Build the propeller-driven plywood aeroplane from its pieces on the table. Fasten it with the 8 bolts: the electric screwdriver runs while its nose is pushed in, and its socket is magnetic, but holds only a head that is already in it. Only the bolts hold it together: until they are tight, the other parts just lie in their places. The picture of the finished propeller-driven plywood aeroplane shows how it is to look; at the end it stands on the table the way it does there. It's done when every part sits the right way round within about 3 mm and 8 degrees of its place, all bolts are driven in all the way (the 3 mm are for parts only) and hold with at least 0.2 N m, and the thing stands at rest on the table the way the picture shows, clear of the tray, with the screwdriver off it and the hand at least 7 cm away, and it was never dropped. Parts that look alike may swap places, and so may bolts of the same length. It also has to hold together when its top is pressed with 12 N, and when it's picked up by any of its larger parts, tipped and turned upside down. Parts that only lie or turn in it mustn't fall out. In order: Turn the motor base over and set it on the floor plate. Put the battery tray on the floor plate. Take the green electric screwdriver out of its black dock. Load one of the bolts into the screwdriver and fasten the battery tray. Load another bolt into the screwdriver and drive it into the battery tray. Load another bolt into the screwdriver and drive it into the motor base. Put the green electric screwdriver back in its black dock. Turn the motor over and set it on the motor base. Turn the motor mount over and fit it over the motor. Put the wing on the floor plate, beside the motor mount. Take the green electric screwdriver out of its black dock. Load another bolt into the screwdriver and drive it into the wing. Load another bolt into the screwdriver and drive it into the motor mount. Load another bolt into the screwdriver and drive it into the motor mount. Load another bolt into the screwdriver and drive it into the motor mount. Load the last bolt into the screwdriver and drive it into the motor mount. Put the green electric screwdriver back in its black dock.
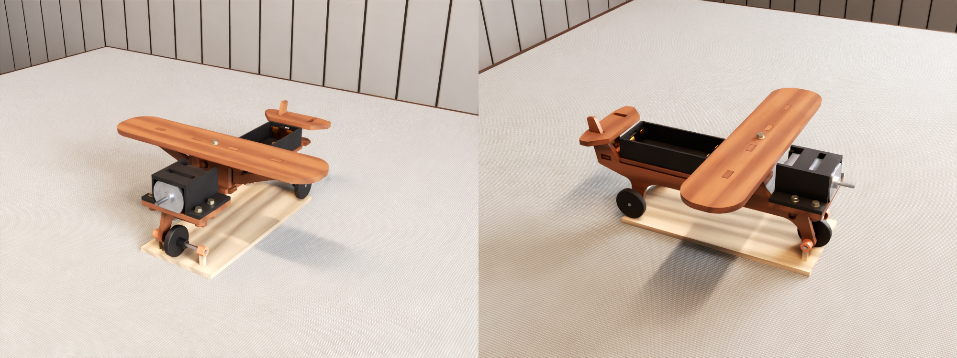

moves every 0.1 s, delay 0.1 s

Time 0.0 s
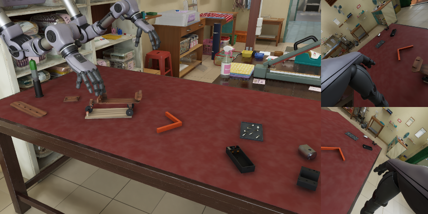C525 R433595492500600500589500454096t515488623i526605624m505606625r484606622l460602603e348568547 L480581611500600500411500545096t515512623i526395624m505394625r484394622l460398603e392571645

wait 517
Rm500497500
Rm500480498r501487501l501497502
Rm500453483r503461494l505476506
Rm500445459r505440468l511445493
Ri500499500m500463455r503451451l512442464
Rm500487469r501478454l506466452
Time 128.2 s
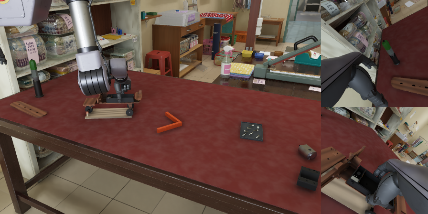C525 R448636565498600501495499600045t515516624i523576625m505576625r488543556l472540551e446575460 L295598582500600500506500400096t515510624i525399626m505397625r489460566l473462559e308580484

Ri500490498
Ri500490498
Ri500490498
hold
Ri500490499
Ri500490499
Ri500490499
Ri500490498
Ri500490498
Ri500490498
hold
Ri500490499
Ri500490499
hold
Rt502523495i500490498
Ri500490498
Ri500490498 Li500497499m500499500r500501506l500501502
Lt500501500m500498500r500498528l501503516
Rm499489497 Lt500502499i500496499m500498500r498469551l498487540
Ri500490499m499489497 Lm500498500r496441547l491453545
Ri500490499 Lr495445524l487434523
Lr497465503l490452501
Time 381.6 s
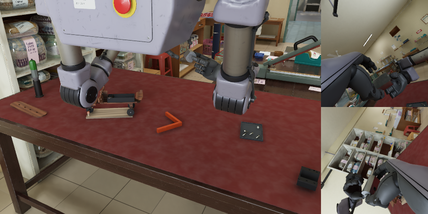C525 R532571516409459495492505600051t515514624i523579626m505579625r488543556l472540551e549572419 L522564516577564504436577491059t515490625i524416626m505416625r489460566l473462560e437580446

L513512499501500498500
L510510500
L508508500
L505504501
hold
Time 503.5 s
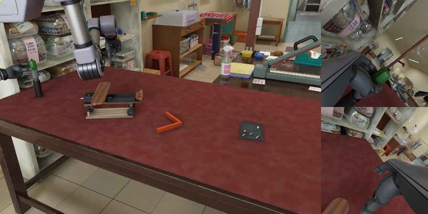C525 R433598609500600500496500600096t515488623i526606624m505606625r489540566l473538559e430580510 L317613622600501507507506400027t515475624i522433626m505433625r487434622l469438609e282573528

L500468500
L500461500
L500455501
L500456502
L500463502
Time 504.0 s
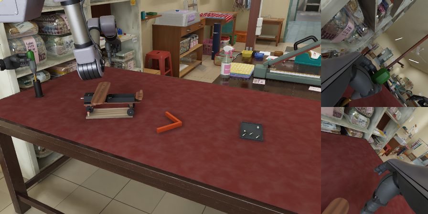C525 R433598608500600500496500600096t515488623i526606624m505606625r489540566l473538559e430580510 L317595622600501507507506400027t515475624i522433626m505433625r487434622l469438609e278574517

L501477500
L501488500
hold
hold
Lt505466487
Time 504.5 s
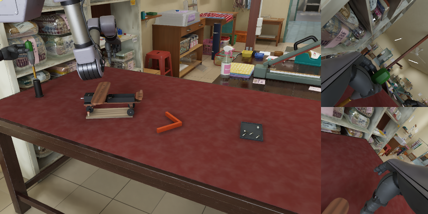C525 R433598608500600500496500600096t515488623i526606624m505606625r489540566l473538559e430580510 L317587623600501507507506400027t515475624i522433626m505433625r487434622l469438609e277574515

L500500500
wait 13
Lt505466487
hold
hold
hold
hold
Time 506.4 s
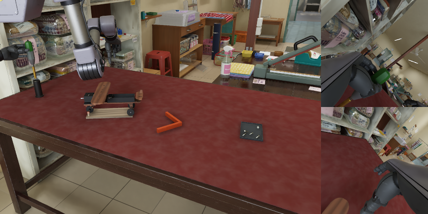C525 R433598608500600500496500600096t515488623i526606624m505606625r489540566l473538559e430580510 L317587622600501507507506400027t515475624i522433626m505433625r488434622l469438609e277574515

hold
hold
hold
hold
hold
hold
hold
hold
Li498520493
hold
Lt505466487
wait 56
Lr500504499
hold
hold
hold
hold
hold
hold
hold
hold
hold
hold
hold
hold
hold
hold
hold
hold
hold
hold
hold
hold
hold
hold
hold
hold
hold
hold
hold
hold
hold
hold
hold
hold
hold
hold
hold
hold
hold
hold
hold
hold
hold
hold
hold
hold
hold
Rm500490500
Ri500499500m500466493
Rm500446471 Lr500504499
Rm500453457 Lr500504499
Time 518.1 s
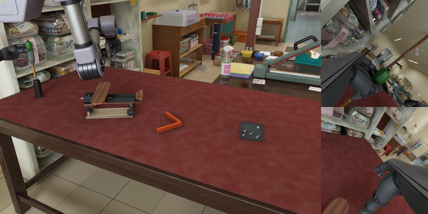C525 R433598608500600500496500600096t515488623i526605624m505591624r489540566l473538559e430580510 L317587623600501507507506400027t515475624i522433626m505433625r488434622l469438609e277574515

Rm500475463
hold
Rm500498493
Rm500500495
hold
